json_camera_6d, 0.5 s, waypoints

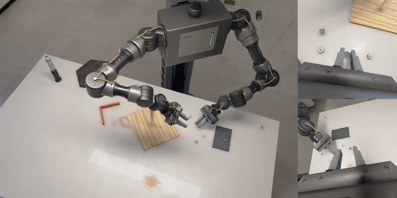R 190 121 1330, 72 50 48, -24 83 -51, 32. L 299 154 1548, -62 65 44, -41 -75 52, 18. Base. Camera 1402, -3 -56 -83
{"right": {"position": [0.190, 0.121, 1.330], "rotation": [0.652, -0.256, -0.714, -0.236, 0.826, -0.512], "gripper": 0.032}, "left": {"position": [0.299, 0.154, 1.548], "rotation": [-0.667, -0.147, -0.730, -0.407, -0.749, 0.523], "gripper": 0.018}, "base": [0.000, 0.000, 0.000]}

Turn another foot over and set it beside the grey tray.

{"right": {"position": [0.309, 0.131, 1.357], "rotation": [0.469, -0.191, -0.862, -0.128, 0.951, -0.280], "gripper": 0.032}, "left": {"position": [0.321, 0.130, 1.499], "rotation": [-0.253, 0.094, -0.963, -0.664, -0.740, 0.103], "gripper": 0.014}, "base": [0.000, 0.000, 0.000]}
